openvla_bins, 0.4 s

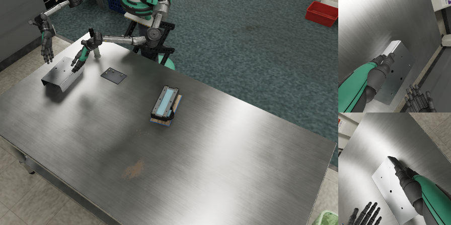R -709 -387 1847, 79 60 -15, -52 77 37, 29, tips 55 104 74, 26 143 97, 4 153 102, -17 142 101, -40 123 85. L -606 -355 1810, -93 -14 33, 4 -96 -29, 30, tips 56 -104 74, 27 -143 97, 5 -153 102, -17 -145 97, -40 -123 85. Base. Camera 1349, -1 -63 -77

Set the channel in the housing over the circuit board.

128 134 135 128 128 128 77 128 128 128 128 128 128 128 128 128 128 128 128 128 128 128 128 133 135 128 128 128 78 128 128 128 128 128 128 128 128 128 128 128 128 128 128 128 128 128 128
